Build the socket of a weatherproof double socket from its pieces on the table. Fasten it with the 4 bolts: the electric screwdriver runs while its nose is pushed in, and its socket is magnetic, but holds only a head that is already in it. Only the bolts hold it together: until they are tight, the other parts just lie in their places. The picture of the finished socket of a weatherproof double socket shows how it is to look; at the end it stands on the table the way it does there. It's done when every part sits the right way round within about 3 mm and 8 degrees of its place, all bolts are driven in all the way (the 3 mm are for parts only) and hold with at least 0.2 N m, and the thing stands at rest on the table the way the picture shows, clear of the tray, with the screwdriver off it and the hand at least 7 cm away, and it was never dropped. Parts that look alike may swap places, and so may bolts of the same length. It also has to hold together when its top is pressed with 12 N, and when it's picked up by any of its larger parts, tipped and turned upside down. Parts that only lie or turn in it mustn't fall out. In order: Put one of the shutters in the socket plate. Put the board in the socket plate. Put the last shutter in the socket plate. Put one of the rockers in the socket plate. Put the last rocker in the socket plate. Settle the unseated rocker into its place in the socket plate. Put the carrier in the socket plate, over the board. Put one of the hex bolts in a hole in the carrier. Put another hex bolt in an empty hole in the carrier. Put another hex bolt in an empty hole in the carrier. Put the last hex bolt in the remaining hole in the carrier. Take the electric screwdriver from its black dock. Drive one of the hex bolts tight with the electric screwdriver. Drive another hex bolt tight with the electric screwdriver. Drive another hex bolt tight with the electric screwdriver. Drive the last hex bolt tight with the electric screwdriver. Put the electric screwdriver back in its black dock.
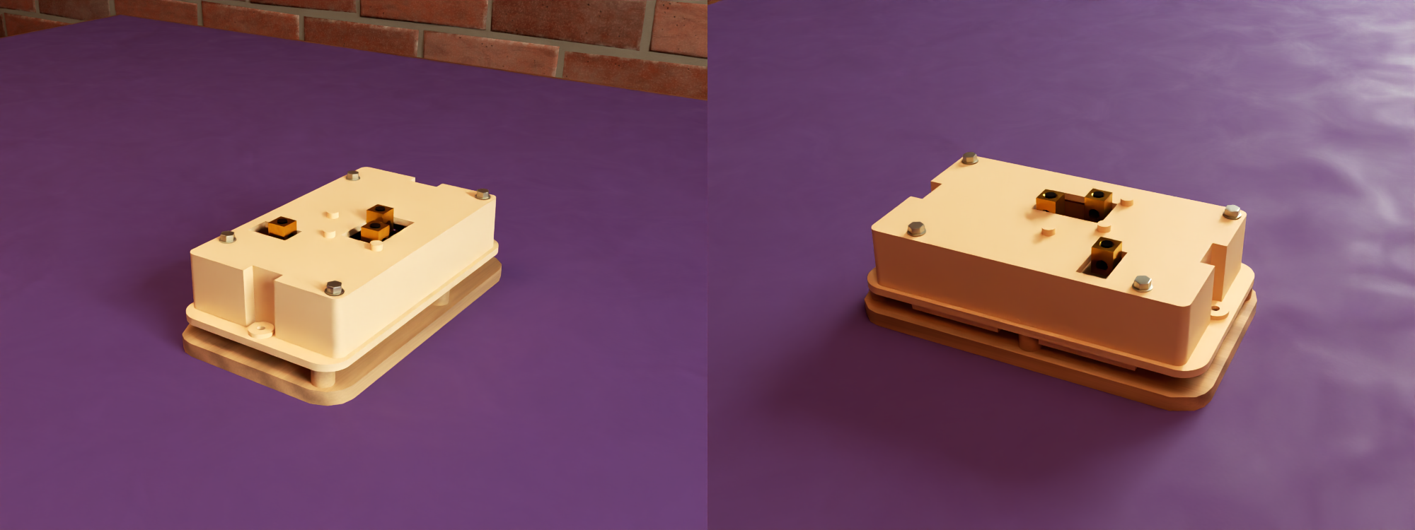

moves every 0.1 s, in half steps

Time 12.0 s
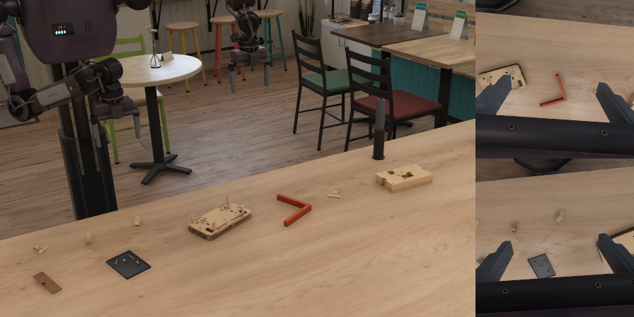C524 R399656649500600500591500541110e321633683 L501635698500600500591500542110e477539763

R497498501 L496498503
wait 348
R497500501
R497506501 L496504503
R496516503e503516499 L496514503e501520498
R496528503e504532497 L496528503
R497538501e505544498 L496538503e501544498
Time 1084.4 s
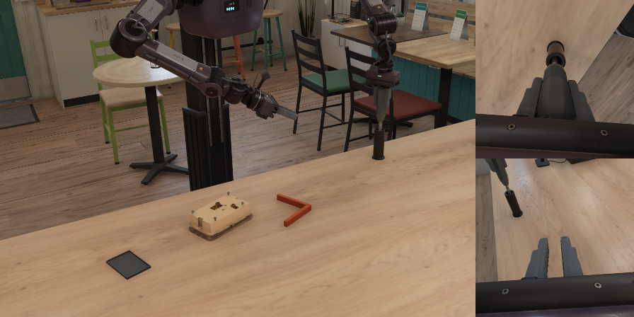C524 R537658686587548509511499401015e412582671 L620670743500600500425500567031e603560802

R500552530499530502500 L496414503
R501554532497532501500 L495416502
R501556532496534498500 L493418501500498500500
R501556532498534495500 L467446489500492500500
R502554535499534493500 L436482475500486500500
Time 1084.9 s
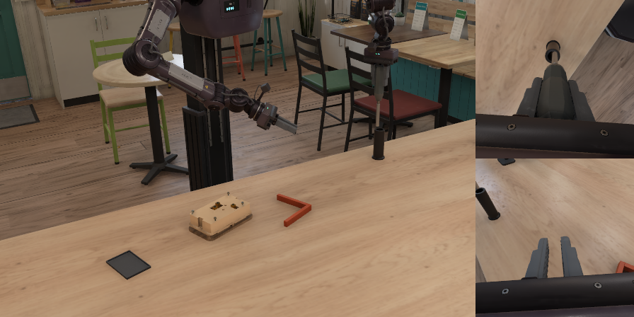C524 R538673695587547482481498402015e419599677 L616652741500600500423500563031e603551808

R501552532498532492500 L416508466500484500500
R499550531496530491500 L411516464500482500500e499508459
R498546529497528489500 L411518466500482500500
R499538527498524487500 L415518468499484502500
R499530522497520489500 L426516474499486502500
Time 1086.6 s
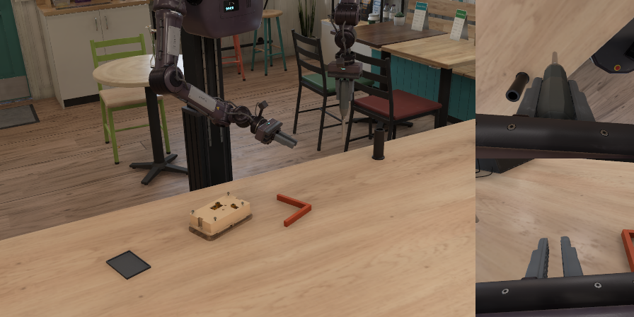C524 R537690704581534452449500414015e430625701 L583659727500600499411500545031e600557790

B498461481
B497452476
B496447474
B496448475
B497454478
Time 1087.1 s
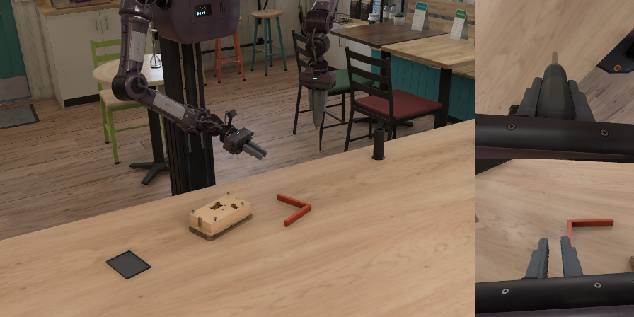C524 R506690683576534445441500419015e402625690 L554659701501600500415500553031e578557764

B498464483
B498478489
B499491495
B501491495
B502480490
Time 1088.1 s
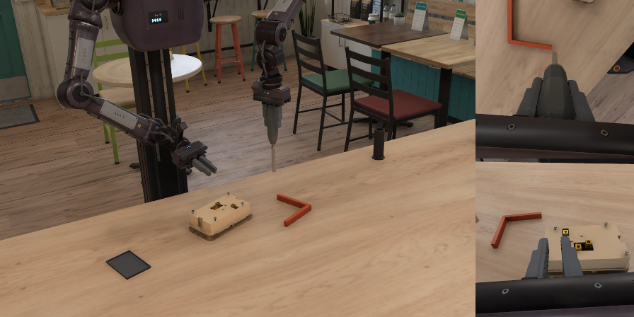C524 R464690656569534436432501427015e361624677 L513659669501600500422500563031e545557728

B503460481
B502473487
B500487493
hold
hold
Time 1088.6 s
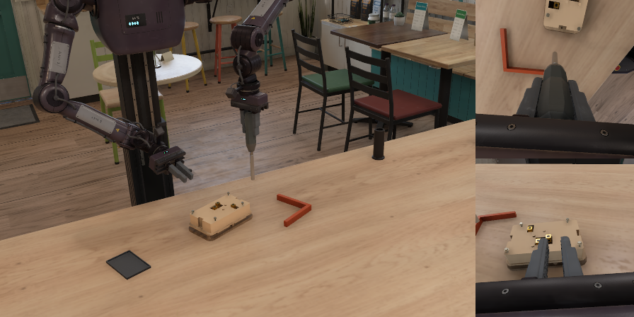C524 R449690649566534433429500430015e347625673 L500659659500600500425500566031e534557717

hold
hold
hold
hold
R497498501
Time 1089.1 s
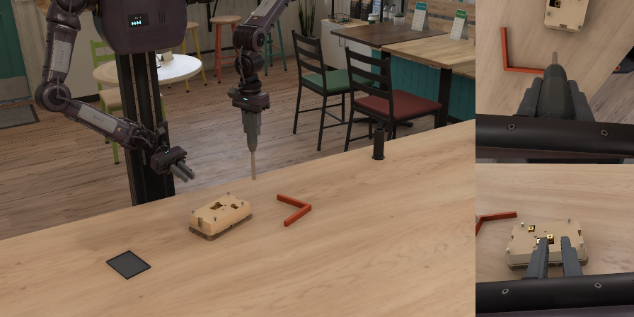C524 R450690649566534433429500430015e347625673 L500659659500600500425500566031e534557716

hold
hold
hold
hold
hold
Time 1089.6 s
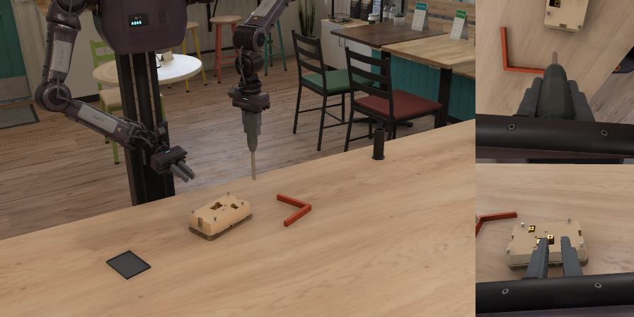C524 R450690649566534433429500430015e347625673 L500659659500600500425500566031e534557717

hold
hold
hold
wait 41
R501502498500500500485 L493496501
R507512488 L480498499
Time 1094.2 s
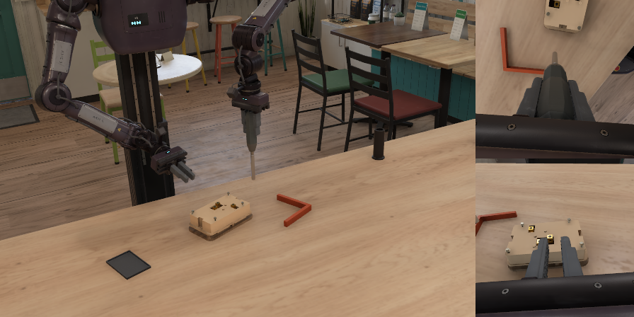C524 R451691649566534433429500430015e348625673 L499659659500600500425500566031e533557716

R517524477 L462498498
R526530468 L442498494
R530534466 L430500492
R529532468 L427502493
R528528469 L438506494
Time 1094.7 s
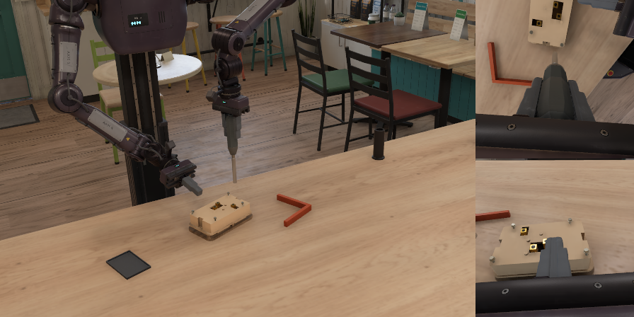C524 R459699640566534433429500430000e357627675 L483660657500600500425500566031e528559708

R528524472 L456516497499500502500
R525522475 L475524500
R519516481 L492522502
R511510488 L499514502
R505504496
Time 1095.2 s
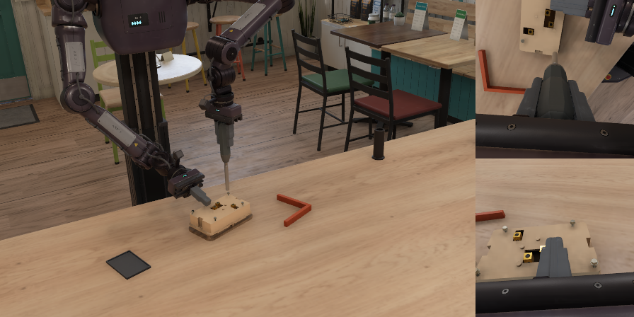C524 R464705634566534433429500430000e365628676 L479666657499600500425500566031e525563704

L496498503
hold
hold
hold
hold
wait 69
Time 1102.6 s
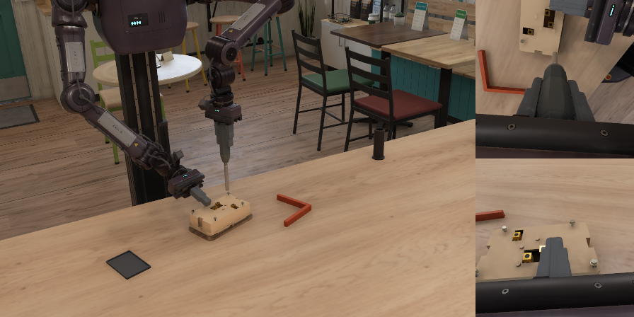C524 R464705634566534433429500430000e366628676 L479666657499600500425500566031e525563704

R499508502
R500516500
R500518500
R499516502
R498512504
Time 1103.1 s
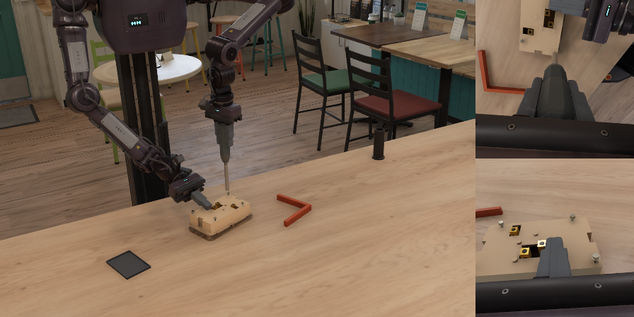C524 R465708634566534433429500430000e369629679 L479666657499600500425500566031e525563704

R496514503
hold
hold
R494512503
hold
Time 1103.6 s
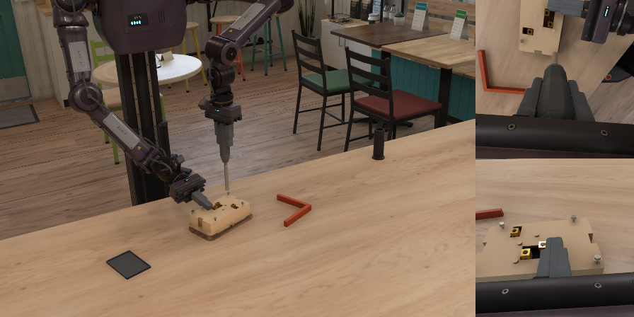C524 R465708634566532432429500430000e370629680 L479666657499600500425500566031e525563704

hold
hold
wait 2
Re497504510
hold
hold
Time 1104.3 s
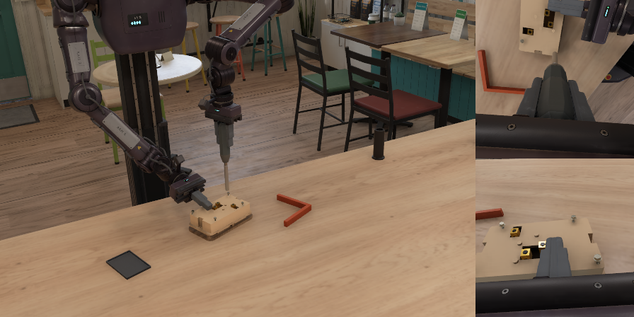C524 R465708634566532432429500430000e370629681 L479666657499600500425500566031e525563704

R494510503
hold
R494512503
hold
hold
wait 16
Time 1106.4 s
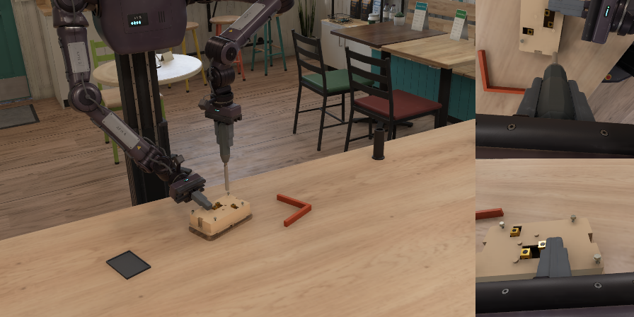C524 R465708634566532432429500430000e370629681 L479666657499600500425500566031e525563704

hold
hold
hold
hold
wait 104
L501502503
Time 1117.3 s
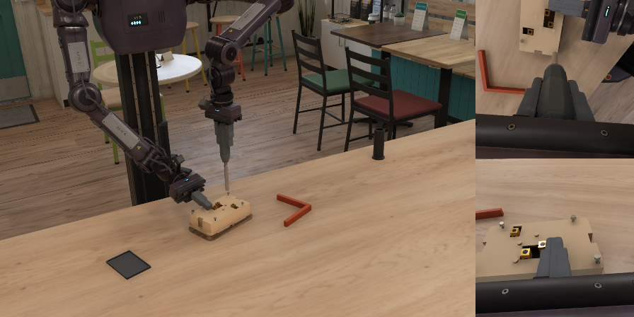C524 R465708634566532432429500430000e370629681 L479666657499600500425500566031e525563704

L503504504
L503504504
L499506502
L499508502
L497508501
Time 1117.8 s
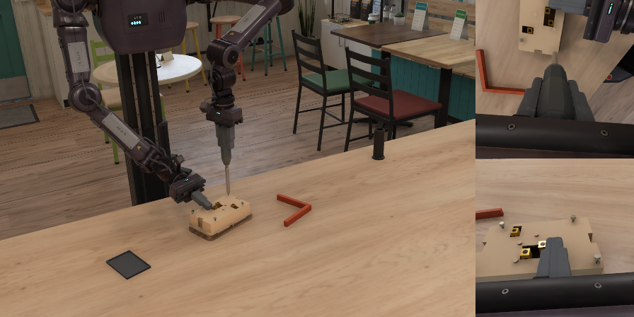C524 R465708634566532432429500430000e370629681 L479668657499600500425500566031e525564704

L497508501
L497510501
hold
R496512503 L500506500
L500506500
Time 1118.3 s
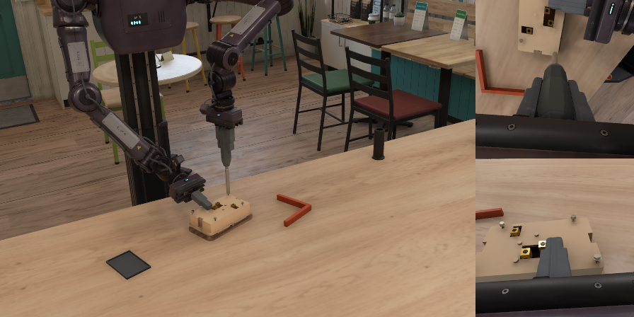C524 R465708634566532432429500430000e370629681 L479670657499600500425499566031e525565703

hold
L499506502
hold
L500506500
L500506500
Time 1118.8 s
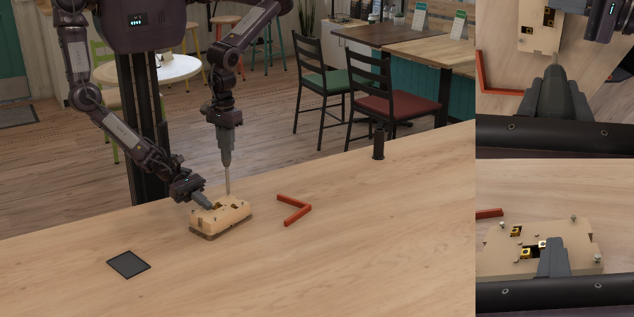C524 R465708634566532432429500430000e370629681 L479670657499600500425499566031e525565703

hold
L499506502
L499508502
hold
hold
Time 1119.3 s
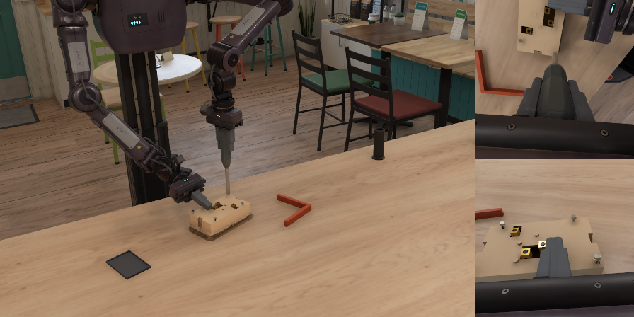C524 R465708634566532432429500430000e370629681 L479670657499600500425500566031e525565703

L500508500
hold
hold
hold
L499508502
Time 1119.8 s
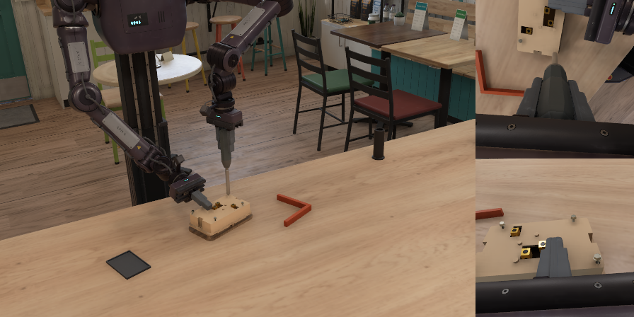C524 R465708634566532432429500430000e370629681 L479671657499600500425499566031e524565703

hold
hold
hold
L499508502
hold
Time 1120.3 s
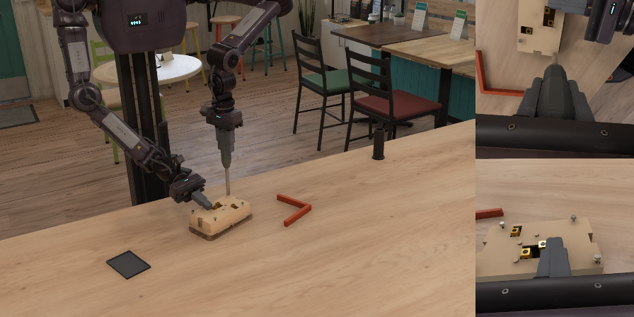C524 R465708634566532432429500430000e370629681 L479671657499600500425500566031e524566703

L499508502
L500510500
hold
hold
L499508502
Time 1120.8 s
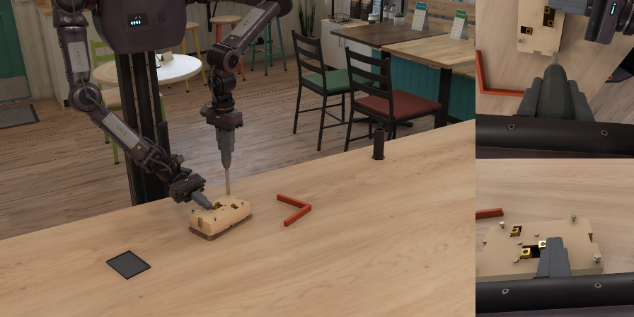C524 R465708634566532432429500430000e370629681 L479671657499600500425499566031e524566703

hold
L499508502
L499510502
hold
hold
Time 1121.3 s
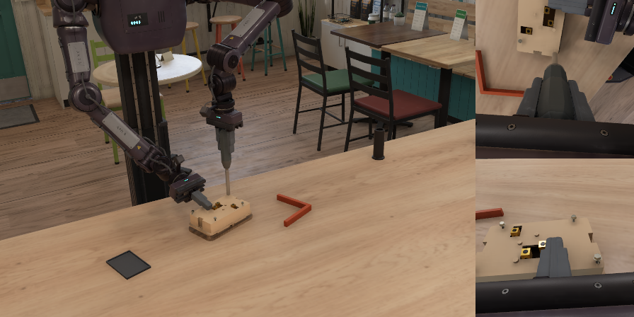C524 R465708634566532432429500430000e370629681 L479671657499600500425499566031e524566703

hold
hold
hold
L499510502
hold
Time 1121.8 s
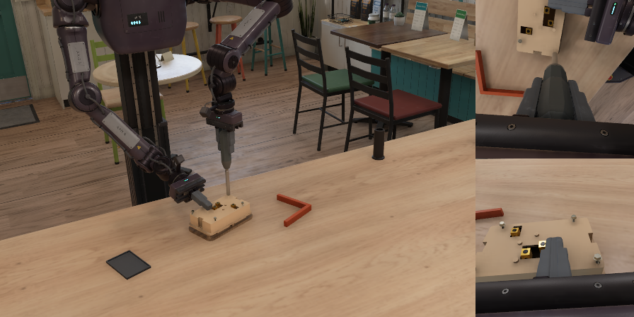C524 R465708634566532432429500430000e370629681 L479672657499600500425499566031e524566703

hold
hold
hold
hold
hold
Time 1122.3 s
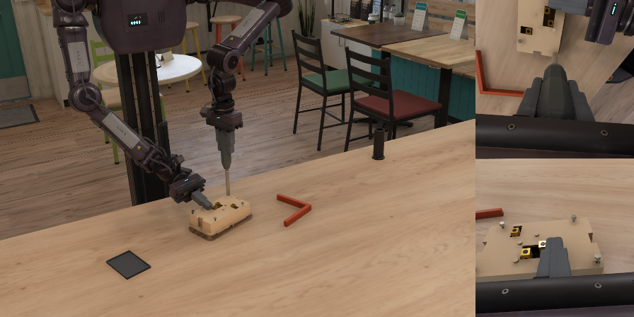C524 R465708634566532432429500430000e370629681 L479672657499600500424500565031e524566703

hold
hold
hold
hold
L499510502
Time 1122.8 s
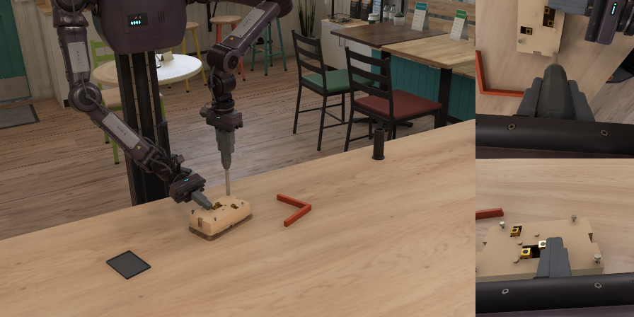C524 R465708634566532432429500430000e370629681 L479672657499600500425500566031e524566703

hold
hold
hold
hold
Le510606546
hold
